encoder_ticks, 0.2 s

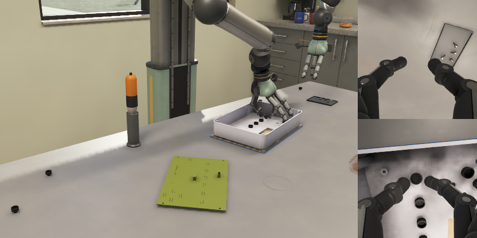R joints 57 4 -110 87 -50 -31 152, 337 108 34, 4 22 -97, 98 20 9, 19, tips 0 -19 145, 23 91 138, 0 17 147, -23 91 138. L joints 63 82 -99 116 -58 -19 49, 333 422 143, 1 0 -100, -33 94 0, 29, tips 0 24 145, 23 -101 131, 0 -22 147, -23 -103 129. Torso joints 885. Base. Camera 1172 -986 514, -73 58 -35, 62 78 1
2699,2091,794,3032,1481,1694,3776,19,0,-19,145,23,91,138,0,17,147,-23,91,138,2770,2977,918,3372,1383,1836,2608,29,0,24,145,23,-101,131,0,-22,147,-23,-103,129,885,0,0,2048

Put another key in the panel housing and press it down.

2700,2091,794,3033,1479,1694,3777,22,0,-21,145,23,91,138,0,18,147,-23,91,138,2770,2977,918,3372,1383,1836,2608,29,0,24,145,23,-104,128,0,-22,147,-23,-103,129,885,0,0,2048
